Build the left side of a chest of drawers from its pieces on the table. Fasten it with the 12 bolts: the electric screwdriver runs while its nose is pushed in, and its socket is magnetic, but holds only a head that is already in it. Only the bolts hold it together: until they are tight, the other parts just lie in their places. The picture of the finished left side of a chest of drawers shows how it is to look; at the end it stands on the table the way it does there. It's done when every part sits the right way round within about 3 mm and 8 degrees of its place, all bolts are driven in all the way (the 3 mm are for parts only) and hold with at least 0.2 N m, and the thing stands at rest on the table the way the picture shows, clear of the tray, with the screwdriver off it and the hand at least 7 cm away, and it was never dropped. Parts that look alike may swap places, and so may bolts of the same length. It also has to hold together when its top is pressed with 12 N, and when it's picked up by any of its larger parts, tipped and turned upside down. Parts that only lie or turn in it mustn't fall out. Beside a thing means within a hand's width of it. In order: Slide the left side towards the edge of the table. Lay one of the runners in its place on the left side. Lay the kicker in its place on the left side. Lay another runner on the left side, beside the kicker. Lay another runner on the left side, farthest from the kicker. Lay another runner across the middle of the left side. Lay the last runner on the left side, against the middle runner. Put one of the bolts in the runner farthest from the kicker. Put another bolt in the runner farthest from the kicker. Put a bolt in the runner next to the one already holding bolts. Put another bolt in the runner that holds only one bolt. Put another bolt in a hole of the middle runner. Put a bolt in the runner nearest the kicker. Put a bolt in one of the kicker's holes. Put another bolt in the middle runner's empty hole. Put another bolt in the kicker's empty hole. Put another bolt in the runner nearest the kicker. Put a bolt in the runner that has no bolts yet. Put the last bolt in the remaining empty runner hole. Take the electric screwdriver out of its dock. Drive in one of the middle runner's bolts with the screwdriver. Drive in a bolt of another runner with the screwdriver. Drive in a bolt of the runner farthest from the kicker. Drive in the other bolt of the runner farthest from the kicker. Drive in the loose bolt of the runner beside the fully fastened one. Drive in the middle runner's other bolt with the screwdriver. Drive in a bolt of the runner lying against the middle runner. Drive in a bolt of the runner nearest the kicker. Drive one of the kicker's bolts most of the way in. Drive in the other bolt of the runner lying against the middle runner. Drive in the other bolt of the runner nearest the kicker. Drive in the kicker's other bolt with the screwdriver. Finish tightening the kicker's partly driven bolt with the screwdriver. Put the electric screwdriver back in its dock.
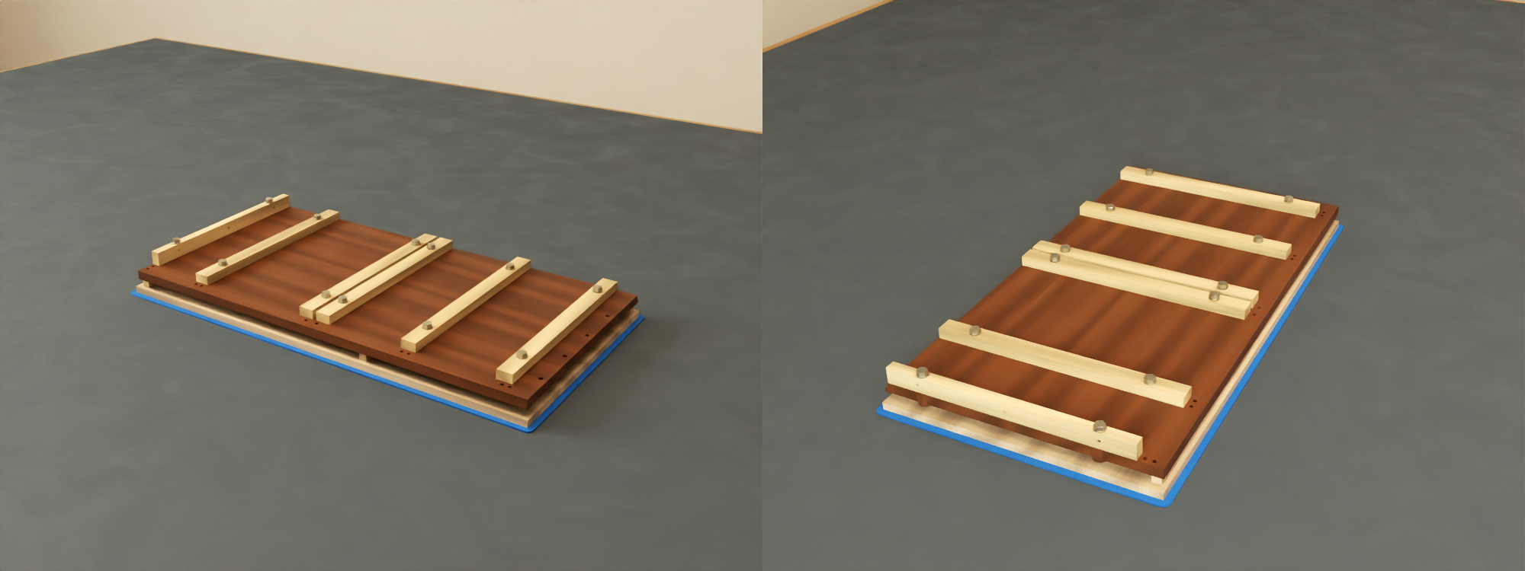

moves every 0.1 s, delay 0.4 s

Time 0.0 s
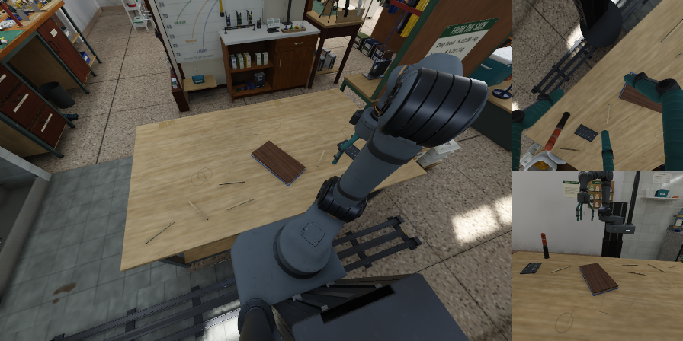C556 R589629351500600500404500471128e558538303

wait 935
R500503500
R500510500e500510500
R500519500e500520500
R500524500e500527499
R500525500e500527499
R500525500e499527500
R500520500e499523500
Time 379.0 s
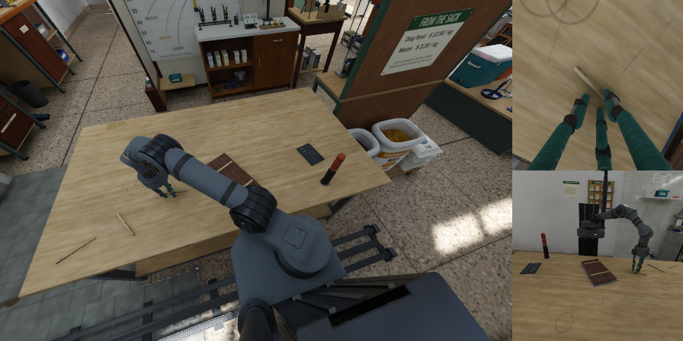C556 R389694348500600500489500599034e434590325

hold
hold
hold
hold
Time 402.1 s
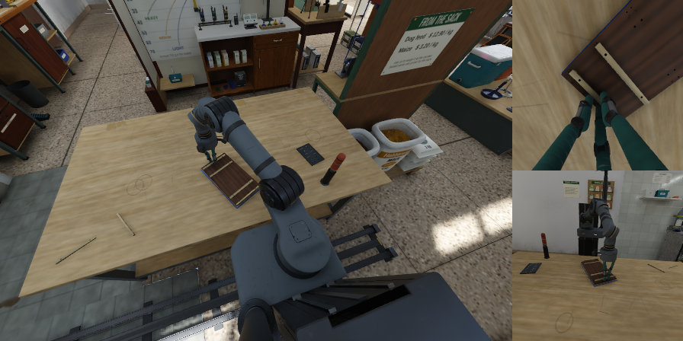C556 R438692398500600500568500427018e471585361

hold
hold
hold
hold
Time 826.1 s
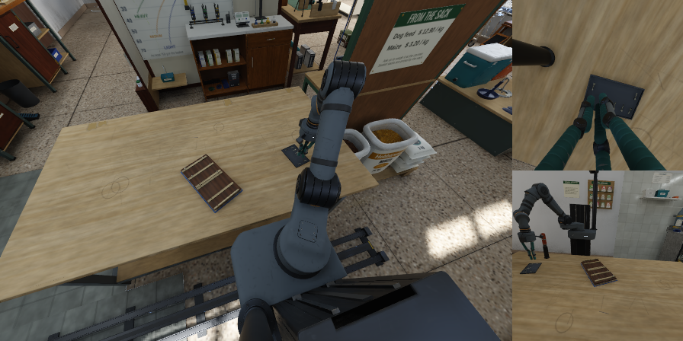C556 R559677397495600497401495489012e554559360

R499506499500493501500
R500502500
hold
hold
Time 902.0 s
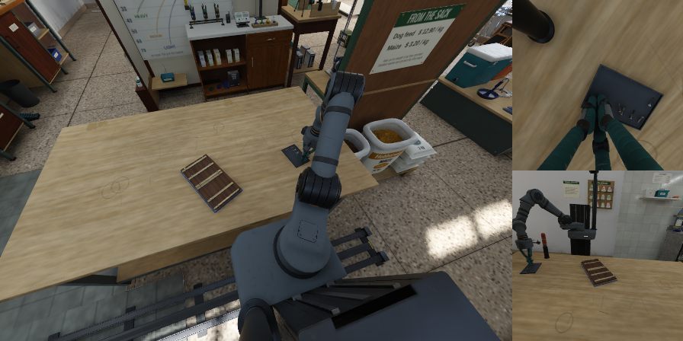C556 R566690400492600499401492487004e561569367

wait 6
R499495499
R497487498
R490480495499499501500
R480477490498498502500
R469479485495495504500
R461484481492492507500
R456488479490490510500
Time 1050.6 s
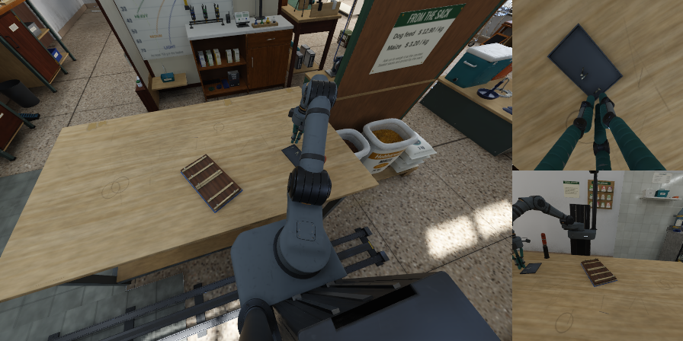C556 R554680425493600496413492451012e549580377

R491508504501525496500
R490510505501526496500
R491512504501520497500
R495514503501511498500
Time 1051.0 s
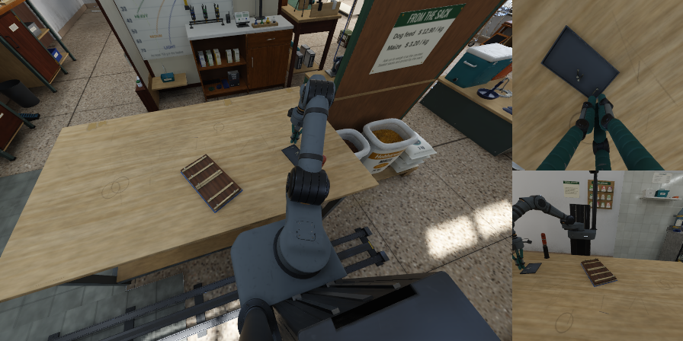C556 R552682427496600499403496476007e546579377

R498510502501505499500
R499504500
R500501499500500500500
R500500500
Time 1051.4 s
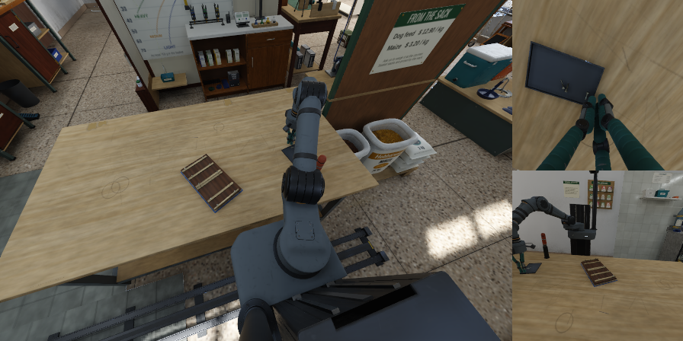C556 R548687428500600500400500500007e541582378

hold
hold
hold
hold
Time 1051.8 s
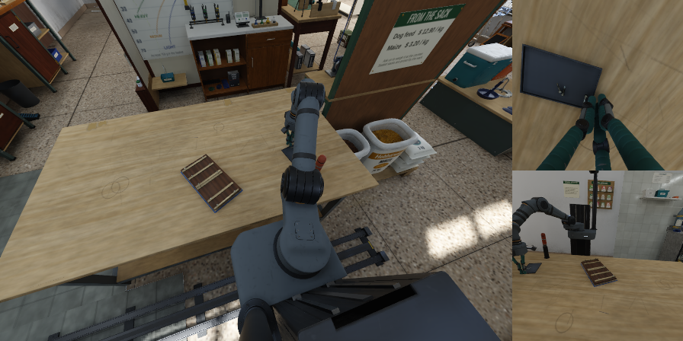C556 R548688428500600500400500501007e541582379

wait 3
R500502499
R500504499
R500504500
R500503500
R500502500
R500500500
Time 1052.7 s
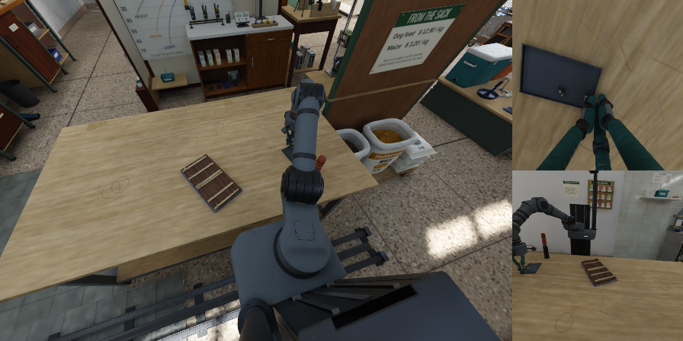C556 R548689428500600500400500501007e541583379

hold
hold
hold
hold
hold
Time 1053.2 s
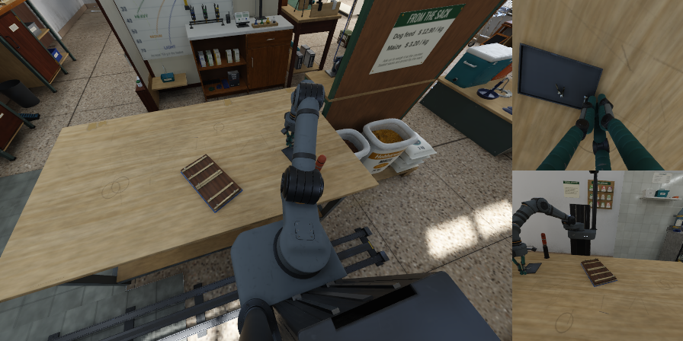C556 R548689428500600500400500501007e541583379

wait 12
R500499499
R501499498
R502500497
R503500496
R503500496
R502500496
R501500496
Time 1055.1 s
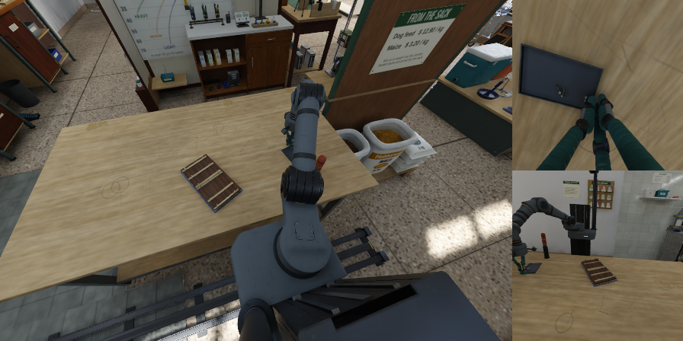C556 R549689427500600501400500501007e541582379

R502500496
R501498498
R500496500500500500505
R500492501500498500500
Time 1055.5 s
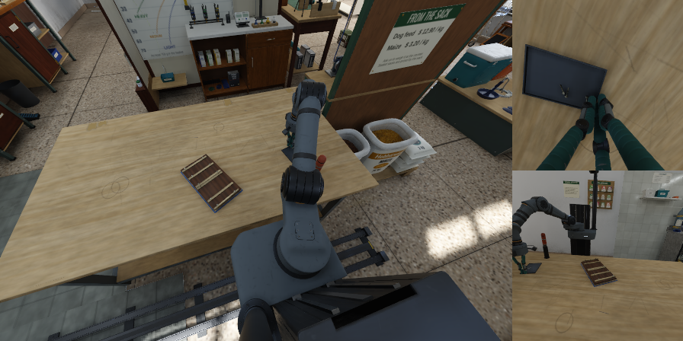C556 R550689426500600500400500501007e542581378

R501489500499494500500
R503488499499486501500
R505489498499477502500
R506491498498470502500
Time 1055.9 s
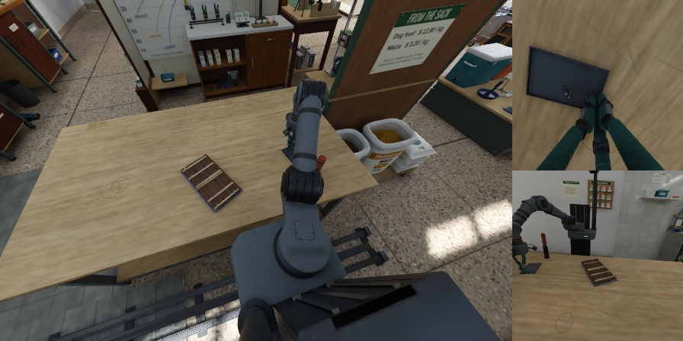C556 R550687425500600501400500500012e542579377

R506492498498465502500
R505494498498465503500
R505495498498467503500
R504497498499472503500
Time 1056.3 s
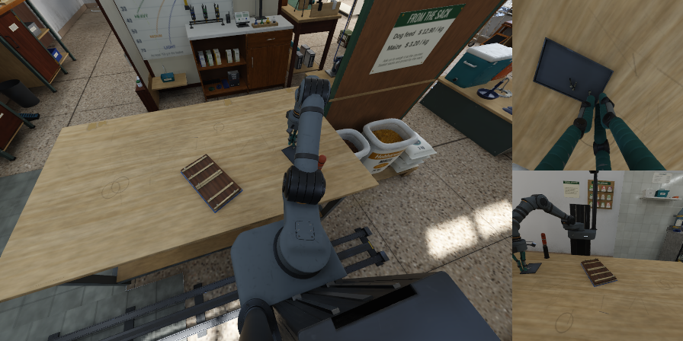C556 R552682425498600499405498469012e545578376

R502499499499479503500
R501499500500488502500
hold
R500500500500499500500
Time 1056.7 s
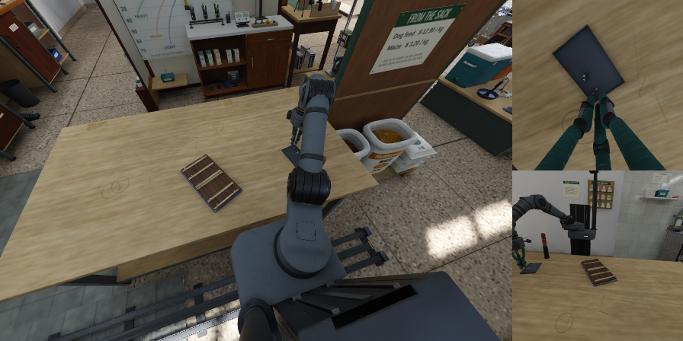C556 R554680424496600495427494432012e548579376

hold
hold
hold
hold
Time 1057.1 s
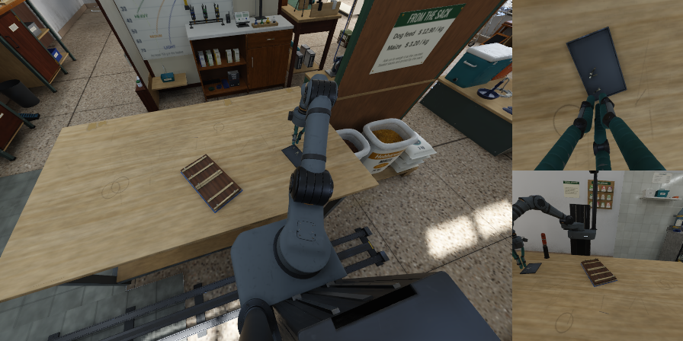C556 R554680424495600494439492421012e549579376

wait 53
R499501499
R499504497500502500500
R498508495500503500500
R498513493500503500500
R498516493500502500500
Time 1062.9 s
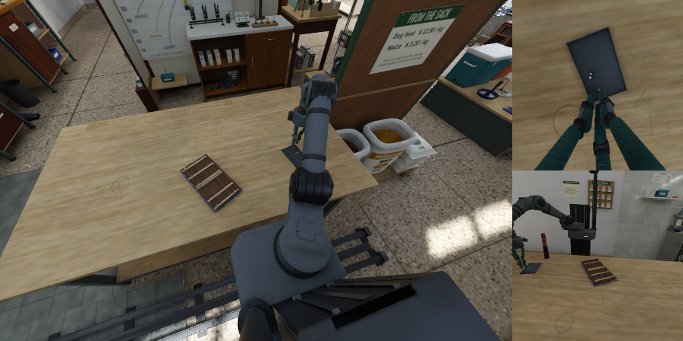C556 R554680424495600494439492421012e549579376

R499515496500502500500
R500510499
R500505499
hold
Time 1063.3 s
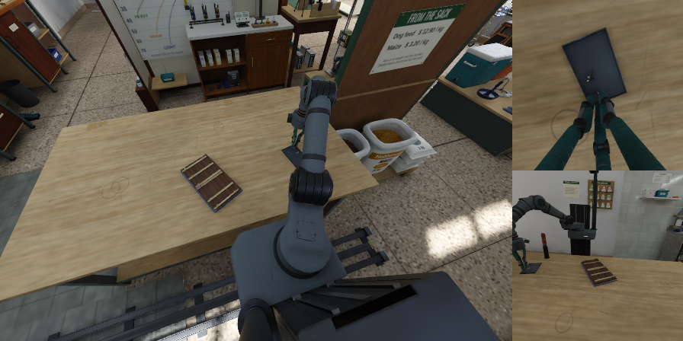C556 R553685421495600494436492424012e549580376

hold
hold
hold
hold
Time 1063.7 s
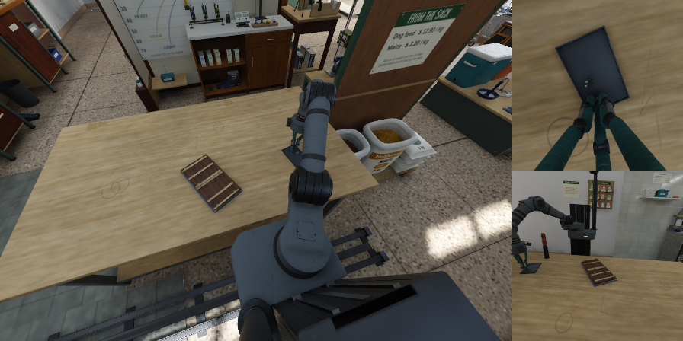C556 R553688420495600494435492424012e549581377

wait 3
R501501500
R501502499
R501503499
R500504500
R500505500
R499505500
R499504500
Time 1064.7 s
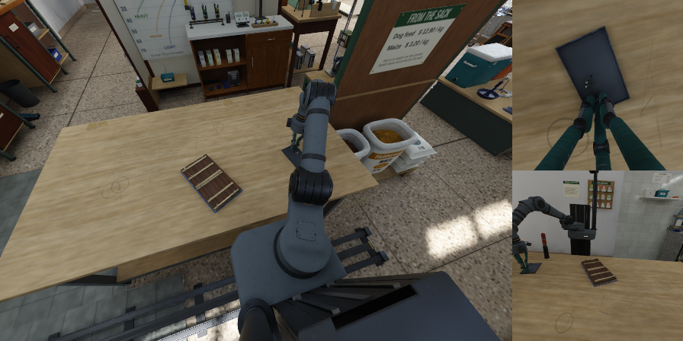C556 R553689420495600494435492424012e549581377

R500500500
hold
hold
hold
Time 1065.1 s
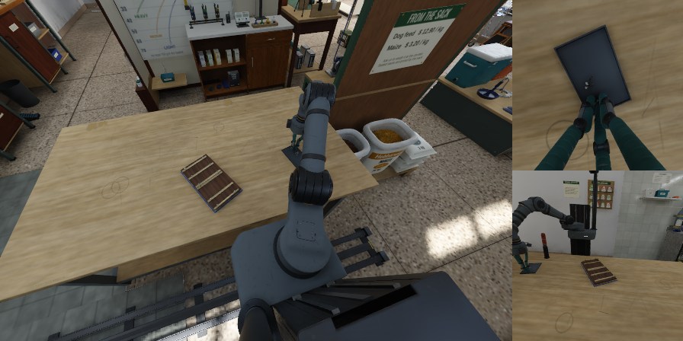C556 R553690421495600495435493424012e549582378

hold
hold
hold
hold
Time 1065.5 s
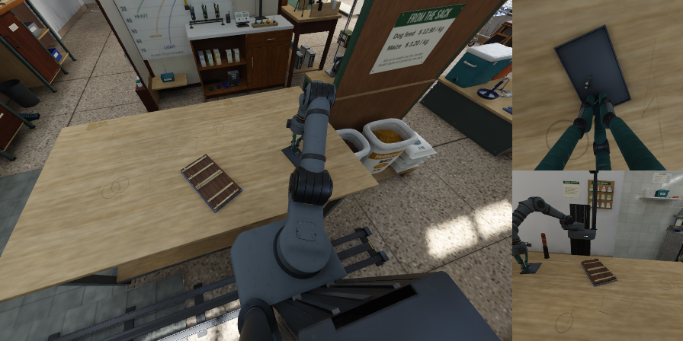C556 R553690420495600494435492424012e549582377

hold
hold
hold
R500500500500500500488
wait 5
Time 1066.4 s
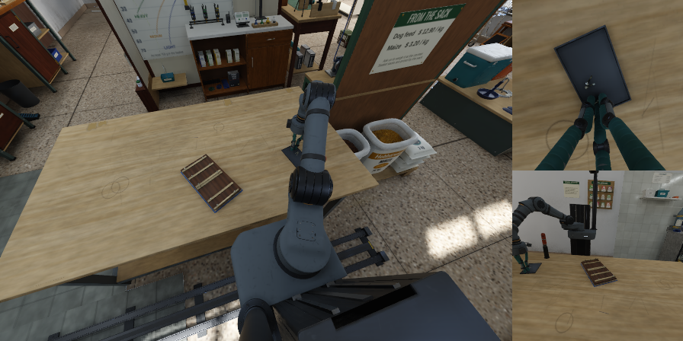C556 R553690420495600494435492424006e549582377

hold
hold
hold
hold
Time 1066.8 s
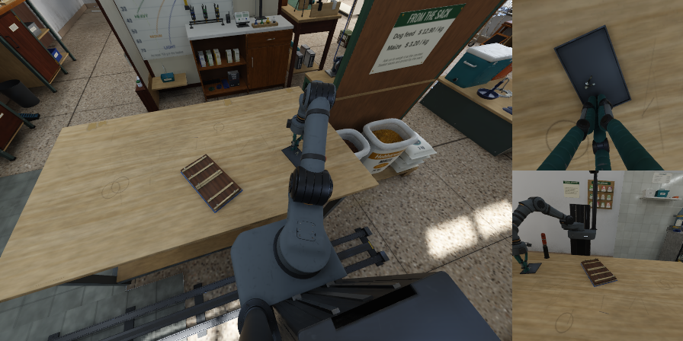C556 R553690420495600494435492424005e549582377

hold
hold
hold
hold
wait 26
